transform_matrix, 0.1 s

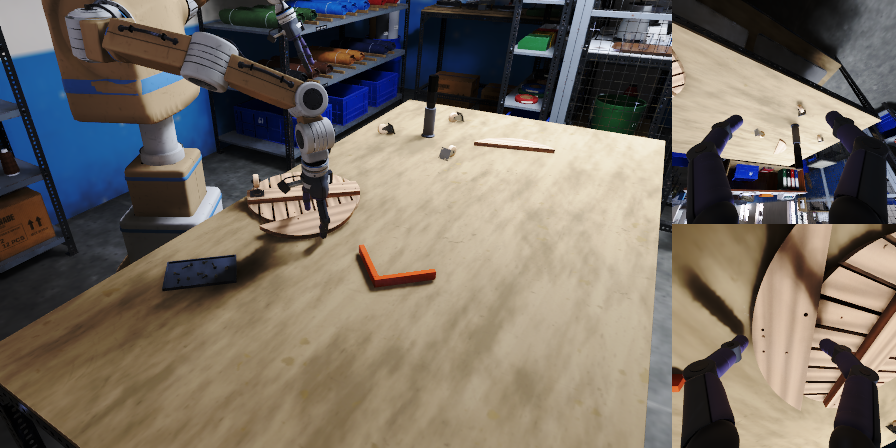R 490 -338 33, -4 22 -97, -42 88 22, 85, tips 0 -51 147, 0 51 147. L 435 273 260, 42 1 -91, 0 100 0, 99, tips 0 58 146, 0 -58 147. Base. Camera 573 -1321 606, -3 86 -51, 100 3 0
right matrix: -0.905 -0.424 -0.038 0.490 -0.421 0.879 0.224 -0.338 -0.062 0.218 -0.974 0.033; gripper: 0.085; thumb: 0.000 -0.051 0.147; index: 0.000 0.051 0.147
left matrix: -0.907 -0.004 0.421 0.435 -0.001 1.000 0.006 0.273 -0.421 0.005 -0.907 0.260; gripper: 0.099; thumb: 0.000 0.058 0.146; index: 0.000 -0.058 0.147
base: 0.000 0.000 0.000

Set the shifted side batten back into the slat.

right matrix: -0.905 -0.424 -0.040 0.490 -0.422 0.881 0.216 -0.337 -0.056 0.212 -0.976 0.027; thumb: 0.000 -0.050 0.146; index: 0.000 0.050 0.147
left matrix: -0.907 -0.004 0.421 0.435 -0.001 1.000 0.005 0.273 -0.421 0.004 -0.907 0.260
